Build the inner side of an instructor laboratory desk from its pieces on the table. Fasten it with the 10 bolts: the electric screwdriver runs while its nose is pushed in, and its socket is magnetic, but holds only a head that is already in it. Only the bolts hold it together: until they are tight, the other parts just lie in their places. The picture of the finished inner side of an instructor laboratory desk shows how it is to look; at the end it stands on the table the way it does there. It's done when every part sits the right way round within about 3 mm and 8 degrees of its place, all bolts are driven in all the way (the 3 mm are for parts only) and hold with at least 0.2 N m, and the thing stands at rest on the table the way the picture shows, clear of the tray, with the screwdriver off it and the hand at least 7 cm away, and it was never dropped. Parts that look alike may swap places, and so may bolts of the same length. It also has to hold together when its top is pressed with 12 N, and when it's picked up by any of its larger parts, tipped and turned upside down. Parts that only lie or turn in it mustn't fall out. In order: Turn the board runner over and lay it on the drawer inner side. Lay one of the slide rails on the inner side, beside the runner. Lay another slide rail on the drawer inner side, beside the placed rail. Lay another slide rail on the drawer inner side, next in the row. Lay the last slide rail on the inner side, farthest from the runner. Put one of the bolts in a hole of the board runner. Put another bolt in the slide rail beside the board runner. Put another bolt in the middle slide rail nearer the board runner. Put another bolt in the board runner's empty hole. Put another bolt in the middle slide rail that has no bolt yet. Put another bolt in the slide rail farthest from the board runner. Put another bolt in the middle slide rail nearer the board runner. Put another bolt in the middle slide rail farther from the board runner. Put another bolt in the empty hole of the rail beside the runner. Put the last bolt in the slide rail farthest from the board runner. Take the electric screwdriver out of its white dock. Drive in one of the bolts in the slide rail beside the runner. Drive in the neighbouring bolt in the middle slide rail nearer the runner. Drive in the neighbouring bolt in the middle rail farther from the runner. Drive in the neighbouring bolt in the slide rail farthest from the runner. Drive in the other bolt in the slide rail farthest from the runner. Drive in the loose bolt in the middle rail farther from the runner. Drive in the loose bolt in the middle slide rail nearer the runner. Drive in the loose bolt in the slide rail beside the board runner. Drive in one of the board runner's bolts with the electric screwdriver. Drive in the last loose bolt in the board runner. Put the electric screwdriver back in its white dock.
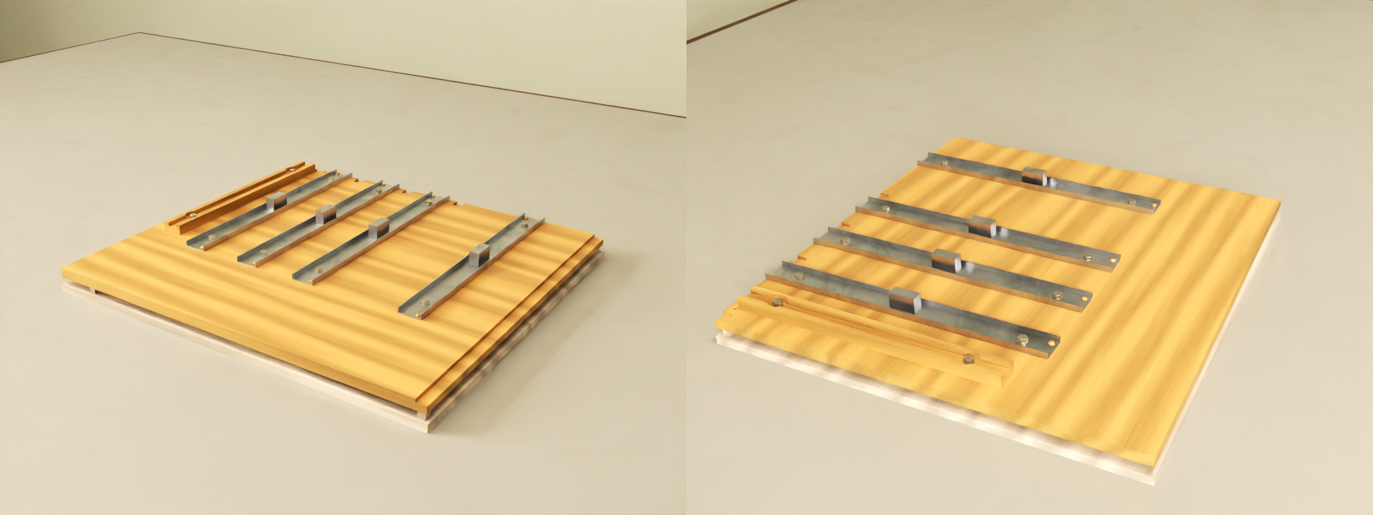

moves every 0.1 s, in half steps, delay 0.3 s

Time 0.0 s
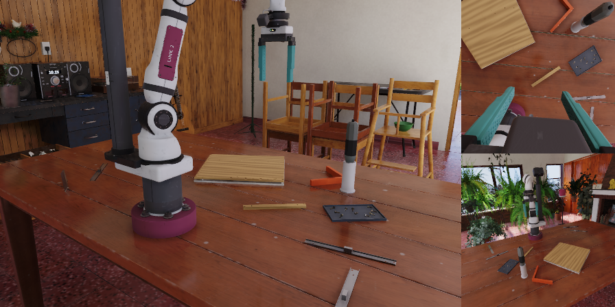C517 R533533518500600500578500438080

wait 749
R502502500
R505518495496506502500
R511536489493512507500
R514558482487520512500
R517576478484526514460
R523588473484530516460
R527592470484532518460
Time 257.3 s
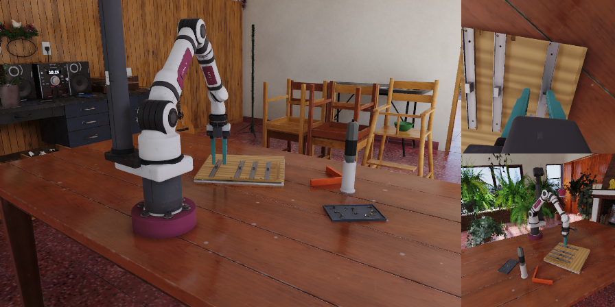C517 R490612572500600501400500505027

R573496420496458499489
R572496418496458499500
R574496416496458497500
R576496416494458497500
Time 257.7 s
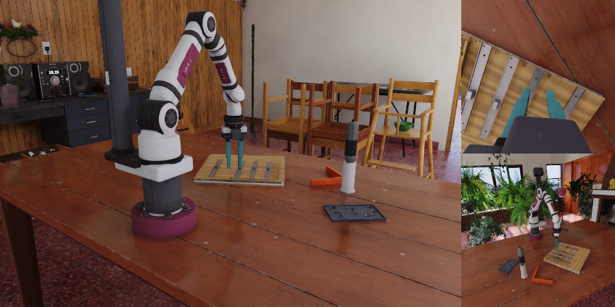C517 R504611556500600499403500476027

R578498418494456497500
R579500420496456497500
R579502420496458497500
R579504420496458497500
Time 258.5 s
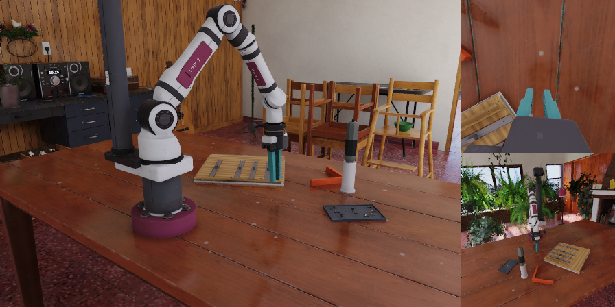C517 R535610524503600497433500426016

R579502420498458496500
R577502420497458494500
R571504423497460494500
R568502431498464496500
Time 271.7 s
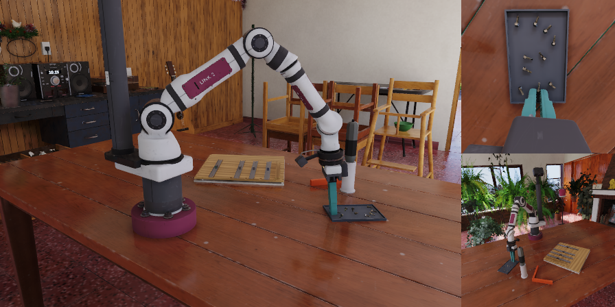C517 R571621487511599499493500400006

R475468539503516526500
R467480557507522537500
R460488570510526545500
R459490576512530547500
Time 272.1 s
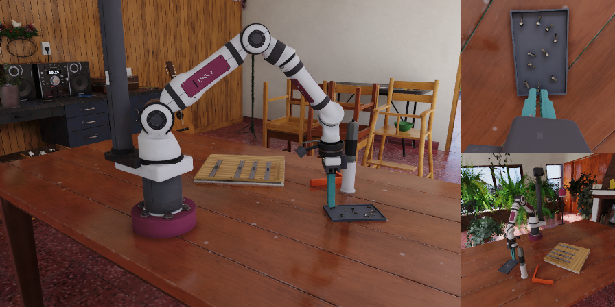C517 R569615490504600499489500401006

R457490578514530547500
R459492578518530546500
R460494580522530544500
R458494580524530543500
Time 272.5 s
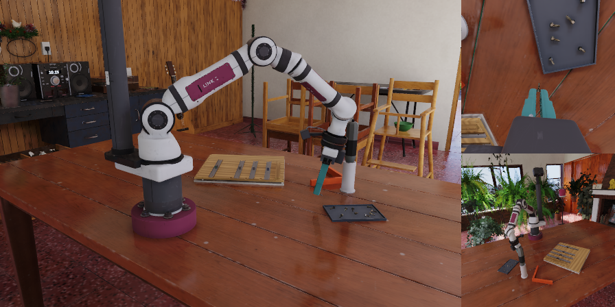C517 R561612504474596508469499405006

R457492578526530543500
R462486579529530541500
R466482583531530538500
R466482583533530538500
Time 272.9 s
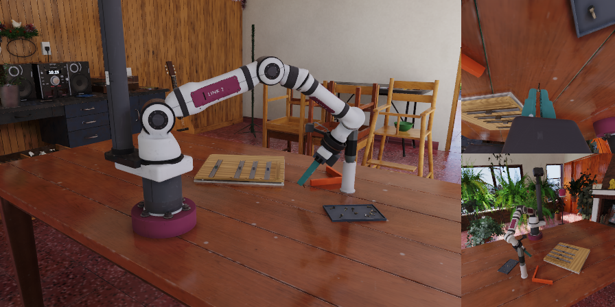C517 R553611519451584526452499412006

R466484581535532538500
R469486576535530534500
R473490574532528530500
R481498555525522521500
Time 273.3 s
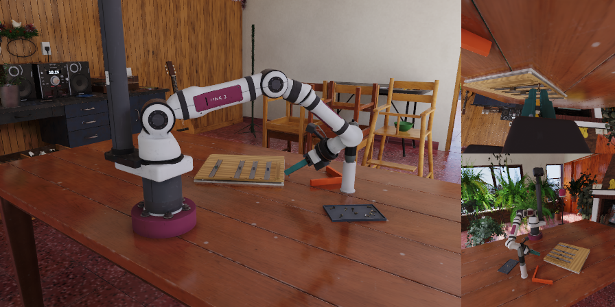C517 R545607538438556556433500426006

R490510532518516514500
R496520515511508507500
R499526506
R498518502
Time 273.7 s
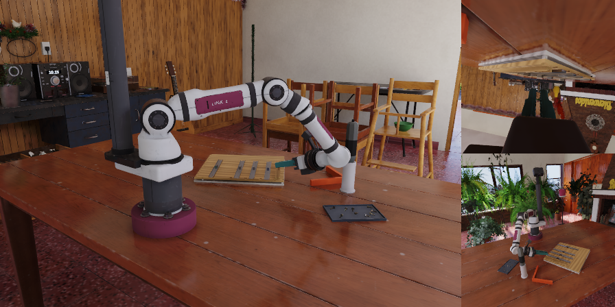C517 R540606551442531575421500439006

R500508500500502500500
R500502500
hold
hold
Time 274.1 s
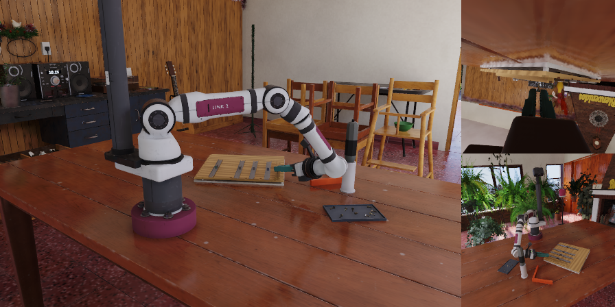C517 R539610553443527577420501440006

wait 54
R500502500
R502504500
R502506500
R500508500
hold
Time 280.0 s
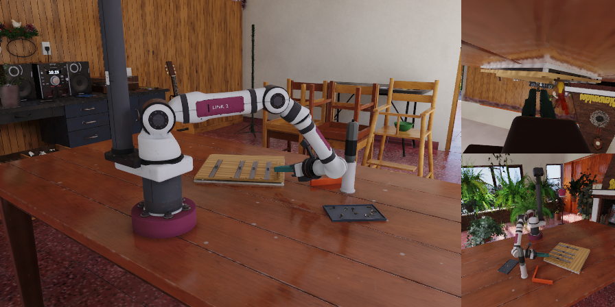C517 R539611553443527578419500441006

R500502500
hold
hold
hold
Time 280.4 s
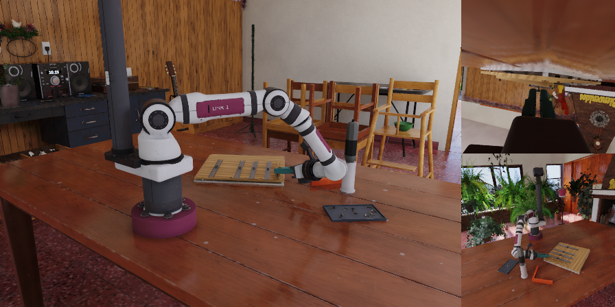C517 R539612553443527578419501441006

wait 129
R500502498
R502504498
hold
R502502498500500500515
R502500498500500500510
hold
hold
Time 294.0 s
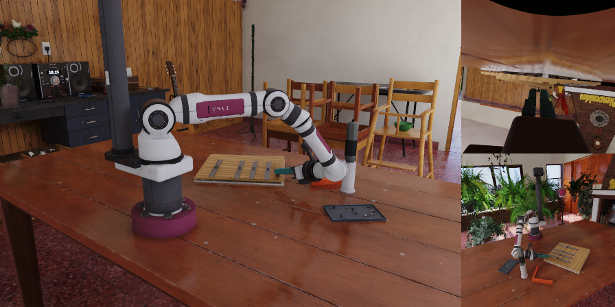C517 R539612552443527578419501441006

R500500500
R500488500498498498500
R503474496496498499500
R515472476489492491500
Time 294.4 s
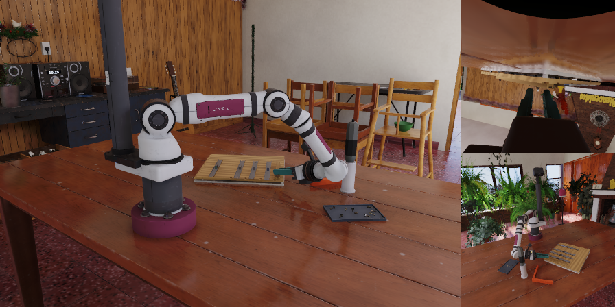C517 R540612552443527578419501441016

R528480452480484482500
R542494430471478475500
R548504417466474470500
R553510413465474466500
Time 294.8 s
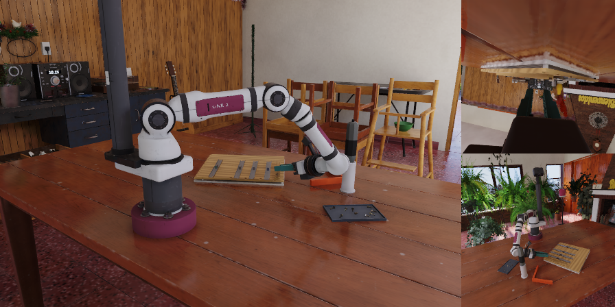C517 R541608550442532575421501439016

R559508412467472462500
R561508412469472460500
R561506412469472460500
R559506412471472459500
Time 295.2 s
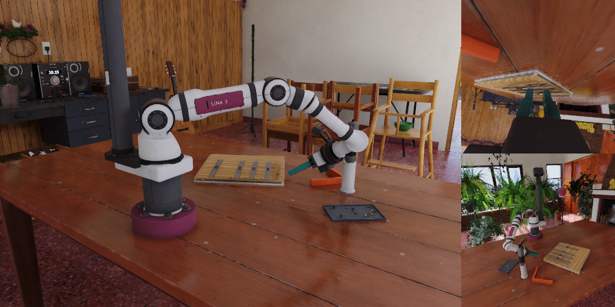C517 R551608534441559555432500426016

R559506412472472457500
R560506414476472455500
R562504418478472454500
R562502416480472454500
